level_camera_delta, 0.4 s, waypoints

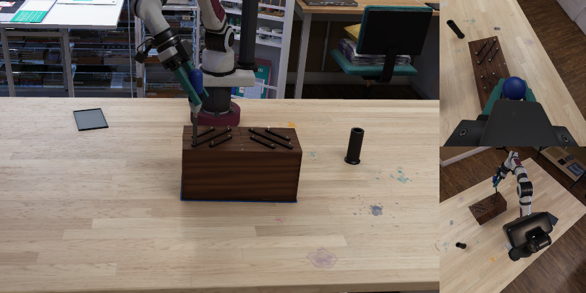R -25 518 1199, 54 82 -21, -36 0 -93, 35. Camera 808, 2 48 88, 100 -4 0

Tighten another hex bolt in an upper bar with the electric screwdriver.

R515481500500500500490
